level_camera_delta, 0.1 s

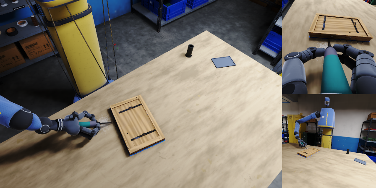R -229 902 471, 76 56 33, 41 -3 -91, 18, tips 0 -21 157, 15 20 159, -15 20 159. Base. Camera 954, 0 80 60, 100 -1 0

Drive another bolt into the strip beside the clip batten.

R501501501499500500485t500514490i500490497m500488494 B500500500
